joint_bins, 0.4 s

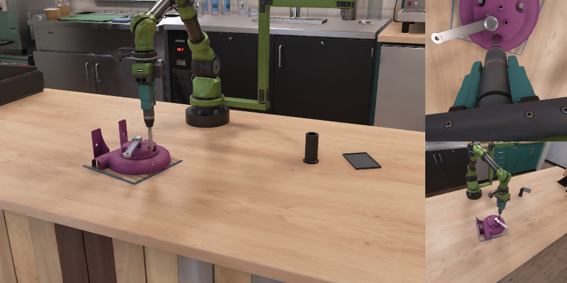R joints 3 26 11 81 -31 87 -121, 464 41 205, 1 0 -100, -97 -25 -1, 33. Camera 1647 826 614, -84 -41 -36, -43 90 -2

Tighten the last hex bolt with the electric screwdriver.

127 126 128 125 126 135 126 0
